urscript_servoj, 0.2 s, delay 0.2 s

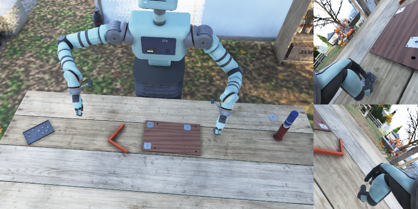R joints 6 78 -1 120 80 -68 45, 451 -381 880, 0 0 -100, 99 16 0, 4, tips 15 27 90, 15 52 92, 6 37 62. L joints 9 46 2 115 69 -85 31, 460 345 805, 0 1 -100, -97 23 0, 0, tips 15 -30 90, 16 -45 91, 6 -36 59. Torso joints 210. Base. Camera 1201 86 1905, -63 -6 -77, -9 100 0
servoj([0.1094, 1.3590, -0.0260, 2.0895, 1.3936, -1.1805, 0.7807]) # right
rq_move(241) # right
set_thumb([0.015, 0.027, 0.090]) # right
set_index([0.015, 0.052, 0.092]) # right
set_middle([0.006, 0.037, 0.062]) # right
servoj([0.1619, 0.7990, 0.0344, 2.0149, 1.2042, -1.4855, 0.5439]) # left
rq_move(255) # left
set_thumb([0.015, -0.030, 0.090]) # left
set_index([0.016, -0.045, 0.091]) # left
set_middle([0.006, -0.036, 0.059]) # left
set_torso([0.210])
set_base([0.000, 0.000, 0.0000])

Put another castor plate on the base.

servoj([0.1061, 1.3611, -0.0219, 2.0907, 1.3966, -1.1792, 0.7804]) # right
servoj([0.4147, 0.6677, -0.1565, 1.8757, 1.1053, -1.5383, 0.5899]) # left
set_thumb([0.015, -0.032, 0.090]) # left
set_middle([0.005, -0.036, 0.059]) # left
set_base([0.000, 0.000, -0.0001])
